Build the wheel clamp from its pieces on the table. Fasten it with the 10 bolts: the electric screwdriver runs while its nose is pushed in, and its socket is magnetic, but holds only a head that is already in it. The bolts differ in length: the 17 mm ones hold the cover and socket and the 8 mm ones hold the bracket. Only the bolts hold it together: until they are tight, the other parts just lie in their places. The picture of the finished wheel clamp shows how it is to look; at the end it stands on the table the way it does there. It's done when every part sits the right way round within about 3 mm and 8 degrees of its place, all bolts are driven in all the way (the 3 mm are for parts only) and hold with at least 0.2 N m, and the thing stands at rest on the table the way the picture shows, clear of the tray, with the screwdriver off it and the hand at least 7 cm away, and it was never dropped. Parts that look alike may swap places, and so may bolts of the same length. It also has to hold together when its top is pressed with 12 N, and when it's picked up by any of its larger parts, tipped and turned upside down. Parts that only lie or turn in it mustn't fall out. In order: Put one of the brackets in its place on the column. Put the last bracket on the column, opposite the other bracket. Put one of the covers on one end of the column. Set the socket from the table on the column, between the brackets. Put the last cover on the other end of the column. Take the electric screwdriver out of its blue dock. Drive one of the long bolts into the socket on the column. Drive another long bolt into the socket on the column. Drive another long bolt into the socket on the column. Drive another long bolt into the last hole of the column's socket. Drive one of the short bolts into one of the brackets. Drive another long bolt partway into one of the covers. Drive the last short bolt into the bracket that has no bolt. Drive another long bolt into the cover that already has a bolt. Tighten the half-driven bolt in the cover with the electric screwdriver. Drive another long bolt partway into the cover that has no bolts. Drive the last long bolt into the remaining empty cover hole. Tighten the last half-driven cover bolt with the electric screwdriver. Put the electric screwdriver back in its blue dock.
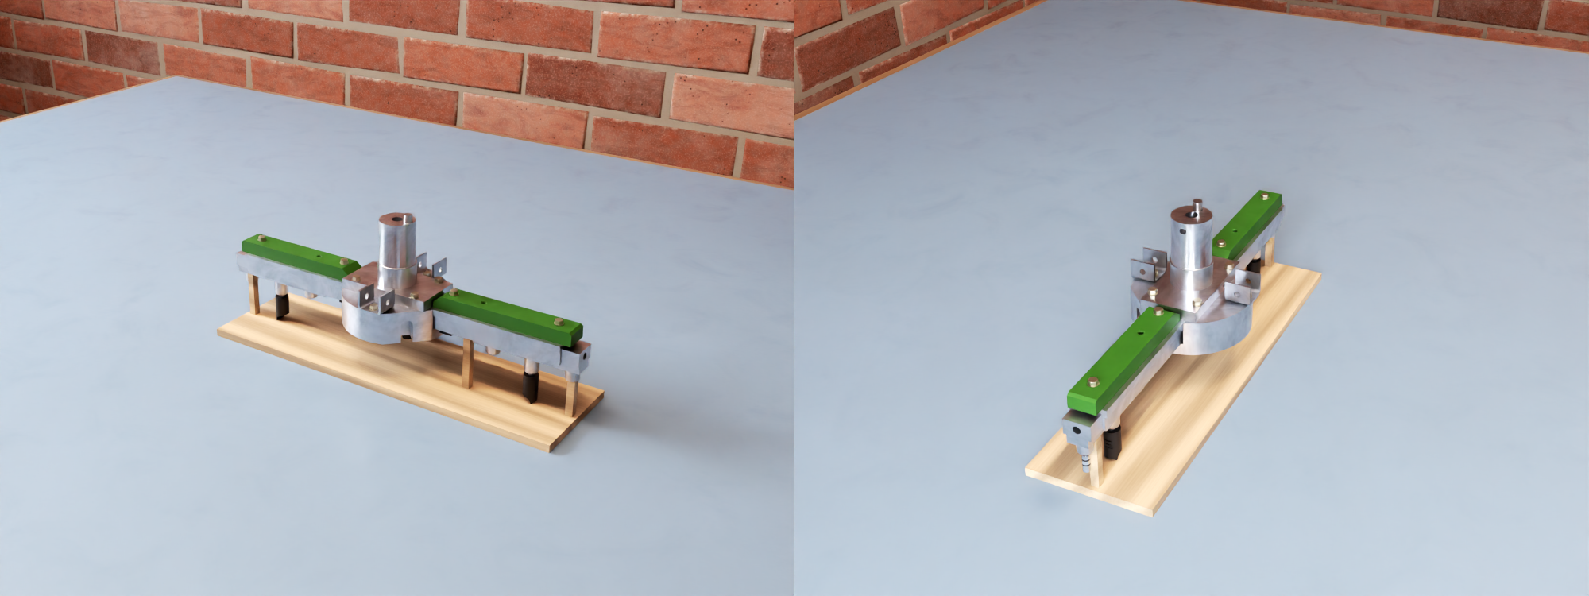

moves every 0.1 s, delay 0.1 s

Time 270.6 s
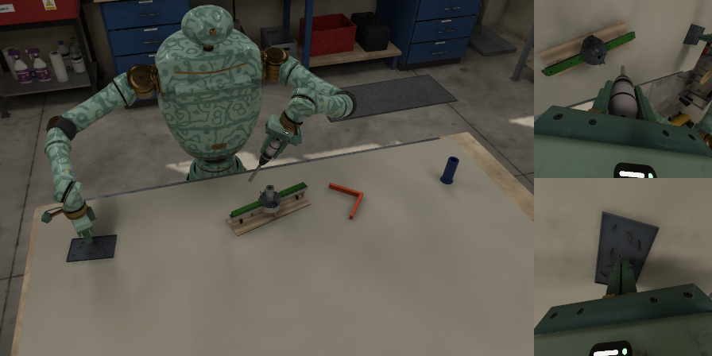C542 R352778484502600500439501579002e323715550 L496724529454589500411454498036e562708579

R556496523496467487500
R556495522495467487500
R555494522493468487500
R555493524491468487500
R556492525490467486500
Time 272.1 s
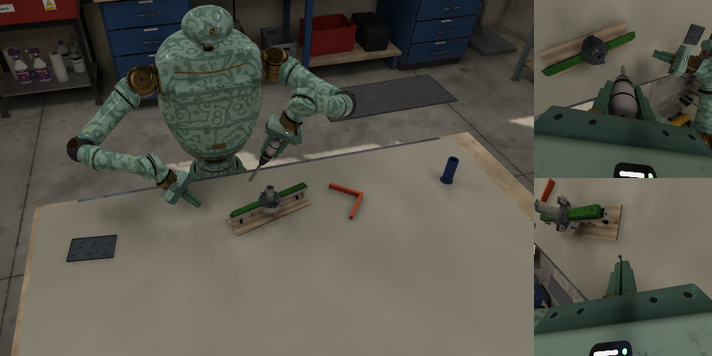C542 R439770517565576498452539421002e338734546 L496724529454589500411454498036e562708579

R556491519475477487500
R552492519475479488500
R544494517479483489500
R532495512485489492500
R519497507491494495500
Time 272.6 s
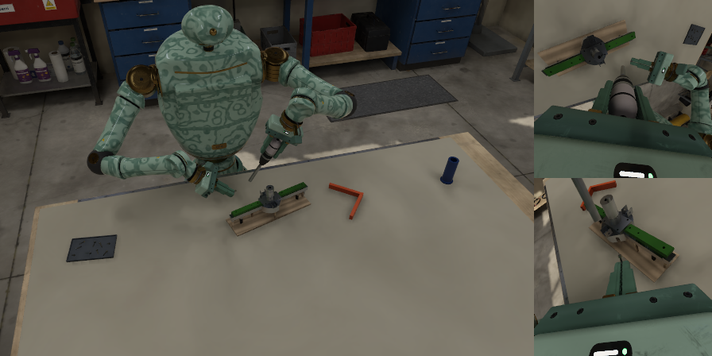C542 R467766526581559499494506400002e353744542 L496724529454589500411454498036e562708579

R508498503
R502500501499499499500
hold
hold
hold
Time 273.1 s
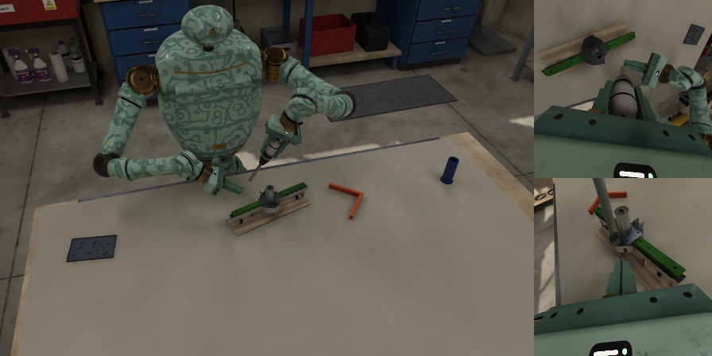C542 R473765528583555499500498400002e357746541 L496724529454589500411454498036e562708579

hold
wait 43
L498501501
L494505500
L490510500
L488514500
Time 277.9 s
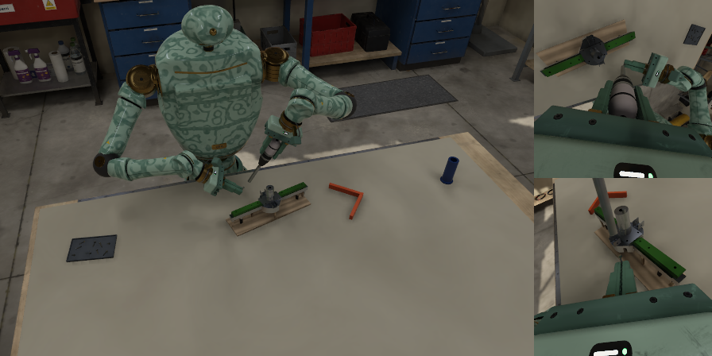C542 R472765528583555499500498400002e357746541 L496725529454589500411454498036e561709579

L489513500
L493508500
R499498501 L497504501
L498502501
R500499501499500500500 L498501501501498500500
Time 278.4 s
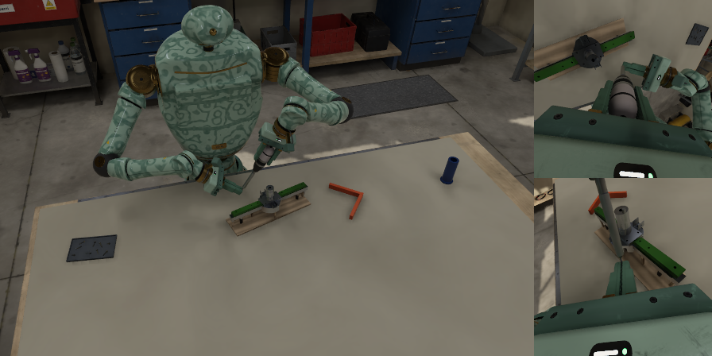C542 R472765528583555499500499400002e357746541 L491731529454589500411454499036e559714578

L497500501503495500500
L498500502504493500500
L500500502504492501500
L501500502504492501500
L502500501504491500500
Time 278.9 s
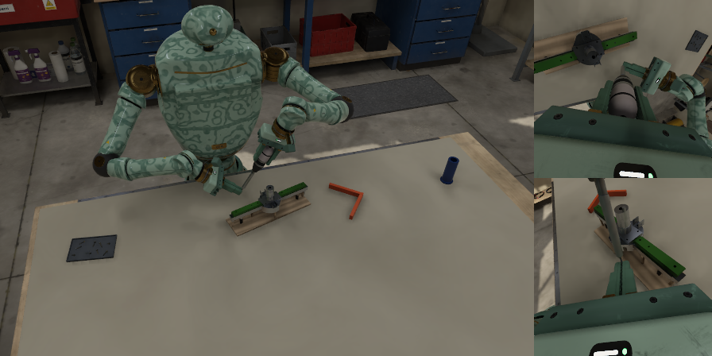C542 R472766528583556499500498400002e357745541 L490731529454589500412455488036e560713578

L501500500505491500500
R500498500 L501500498505492500500
L500499498504492499500
L499498499504491499500
L499498500506487499500
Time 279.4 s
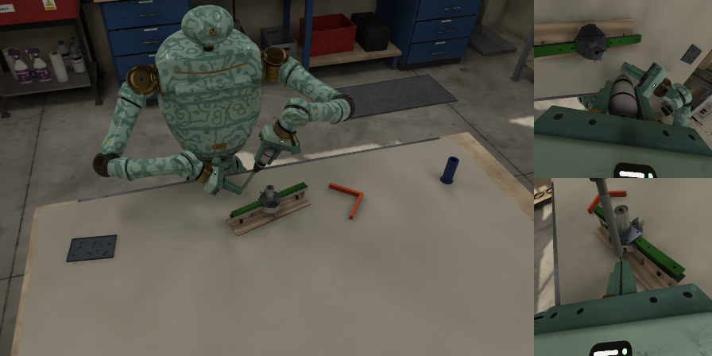C542 R472765528583556499500498400002e357746541 L491732528453588501415455473036e560711579

L499499501510478500500
L500500502514471500500
L500500501516469500500
L499499500516469499500
L499499500516468499500
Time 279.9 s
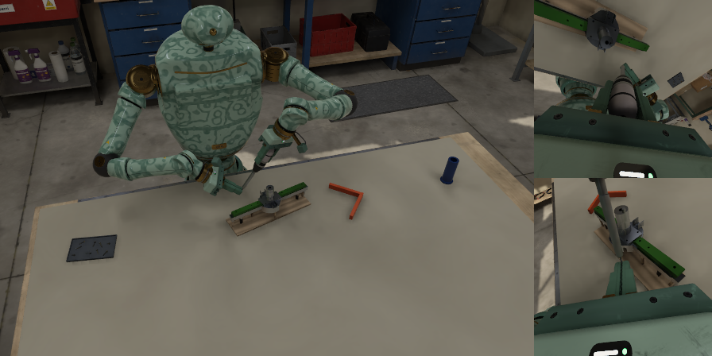C542 R472765528583556499500498400002e357745541 L491731529453588501431465436036e562707580

L500499501516468500500
L501499501516468500500
L500499501511478500500
L499499500502496500500
L499499500496507500500
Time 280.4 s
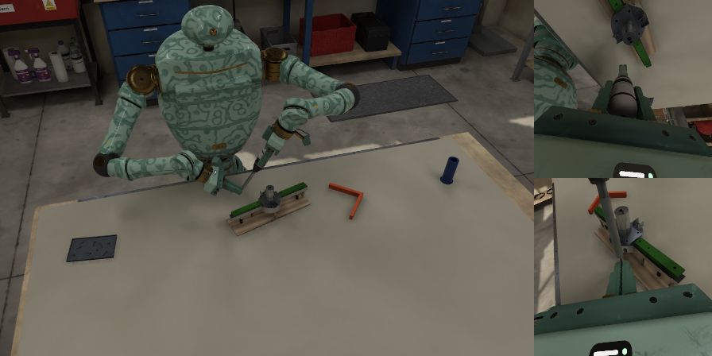C542 R472765528583555499500498400002e357746541 L491732529453588501480491402036e564701581

L500499500496507500500
L500499501
hold
hold
hold
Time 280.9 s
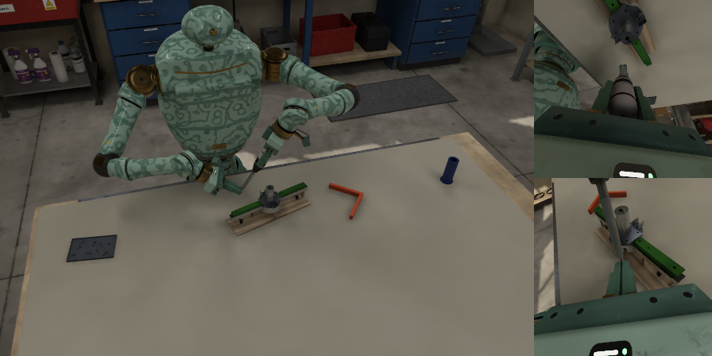C542 R472765528583555499500498400002e357746541 L491732529453588501473487404036e563702580

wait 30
R500499501500500500515
R500500501500500500508
hold
hold
hold
R497498501 L501496501
R492495501 L503492501499501499500
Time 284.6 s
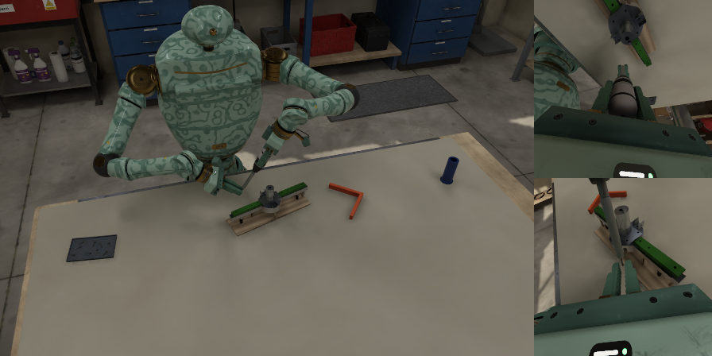C542 R472765528583555499500498400009e357746541 L491732529453588501473487404036e563702580

R481494497500500502500 L506487502497505496500
R468495492501500505500 L508484503495511492500
R458499486501500508500 L510480504493518487500
R452503481501501510500 L511476505491525483500
R449506478500501512500 L512473506491530481500
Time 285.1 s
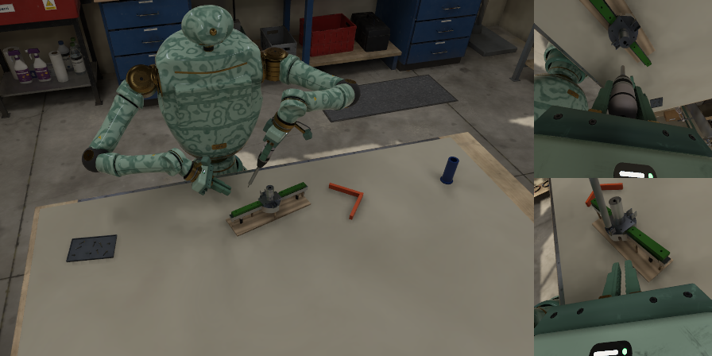C542 R460764525579561499500499400009e347739542 L494726530464593502458485411036e563696579

R448507477500500513500 L512473506493531480500
R448507477501500513500 L512481504495527482500
R447507476501501512500 L509493503497522485500
R447508476501501513500 L506509502499514490500
R447509476501501513500 L505522500500507496500
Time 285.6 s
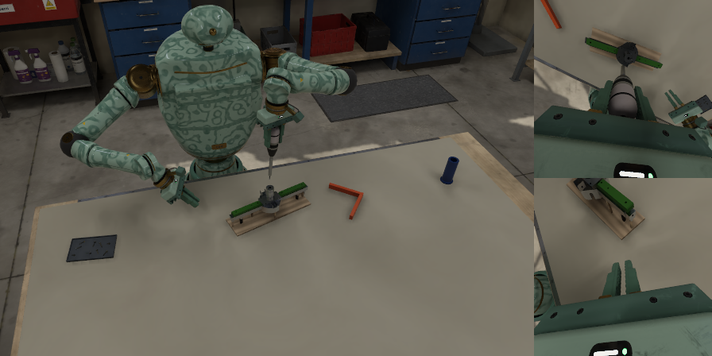C542 R436767514566575499499499400009e333725544 L500716532494600500420495441036e557682574

R447509476501501513500 L503529500500502499500
R448509476500501513500 L501528501
R447508476500501513500 L500521501
R447506477500501513500 L500512500
R447504479500501513500 L500505500e500509499
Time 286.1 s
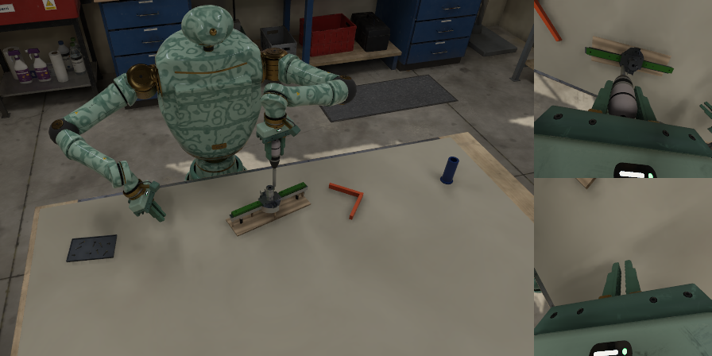C542 R405772500546589498497500400009e326716548 L502729532501600500414501448036e558691574

R447504480500501513500
R446505479501501513500
R447505478500501513500
R446506477500501514500
R445507477500501514500
